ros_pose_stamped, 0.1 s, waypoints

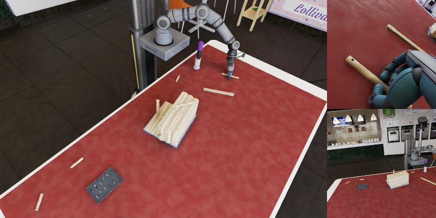R 587 142 -4, 17 6 -98, 34 -94 0, 4, tips 15 28 89, 15 51 90, 6 37 56. Base. Camera 921 -969 946, -40 46 -79, 74 67 1
pose: {position: {x: 0.5875, y: 0.1424, z: -0.0045}, orientation: {x: -0.981, y: -0.172, z: -0.087, w: 0.013}}
gripper: {position: 0.0037}
thumb: {thumb_x: 0.0149, thumb_y: 0.0278, thumb_z: 0.0886}
index: {index_x: 0.0151, index_y: 0.0514, index_z: 0.0901}
middle: {middle_x: 0.0055, middle_y: 0.0367, middle_z: 0.0561}
base: {forward: 0.0000, left: 0.0000, turn_left: 0.000}

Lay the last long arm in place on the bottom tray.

pose: {position: {x: 0.5875, y: 0.1420, z: -0.0075}, orientation: {x: -0.980, y: -0.177, z: -0.085, w: 0.014}}
gripper: {position: 0.0011}
thumb: {thumb_x: 0.0149, thumb_y: 0.0295, thumb_z: 0.0888}
index: {index_x: 0.0151, index_y: 0.0506, index_z: 0.0902}
middle: {middle_x: 0.0055, middle_y: 0.0377, middle_z: 0.0551}
base: {forward: 0.0002, left: 0.0008, turn_left: 0.000}
